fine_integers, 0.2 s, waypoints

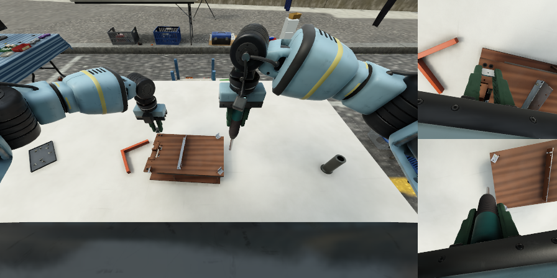R 486 -83 278, -1 0 -100, 0 100 0, 32. L 598 225 123, 0 0 -100, -5 -100 0, 19. Base. Camera 156 0 609, 62 0 -78, 0 -100 0
48628,-8339,27838,-12,-31349,49,3239,59791,22496,12339,31396,-838,-75,1922,0,0,0

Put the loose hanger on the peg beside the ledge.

48612,-8336,27949,-8,-31350,44,0,59891,22395,11739,31392,-980,-75,879,-1,-3,-1
